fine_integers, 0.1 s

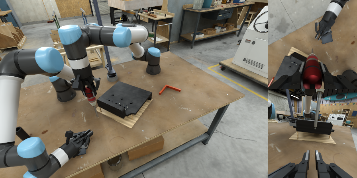R 575 -307 78, -57 79 -22, 80 60 9, 15. L 528 -230 317, 0 -1 -100, -46 -89 1, 37. Camera 1076 -218 724, -72 29 -63, 41 91 -5
57511,-30696,7799,-7695,-16897,-7421,1500,52755,-23017,31683,30476,-7369,5,3702

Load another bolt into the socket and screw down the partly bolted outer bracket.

57846,-31370,7574,-7356,-18701,-6816,1500,49703,-20596,35183,30199,-8431,2,2710
